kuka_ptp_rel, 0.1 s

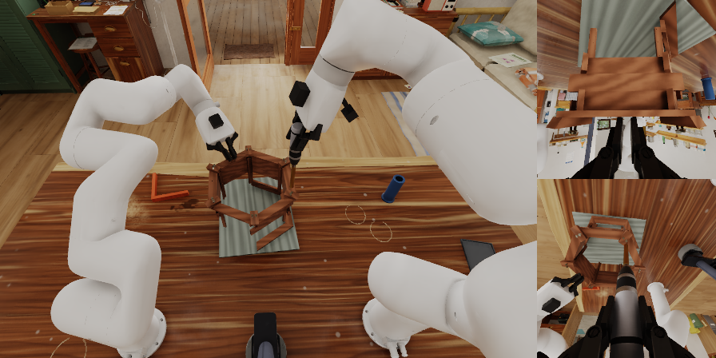R joints -24 -28 36 110 36 93 91, 370 -87 407, -7 34 -94, -98 -17 1, 30. L joints 14 47 -10 64 43 115 40, 533 102 201, -69 -47 -55, 56 -83 1, 10. Camera -83 -3 804, 64 -2 -77, -4 -100 0

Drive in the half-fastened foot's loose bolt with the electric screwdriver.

R: PTP_REL {A1 0.07, A2 -0.17, A3 0.07, A4 0.71, A5 0.10, A6 -0.50, A7 -0.24}
R: GRIP(0.3)
L: GRIP(11.0)
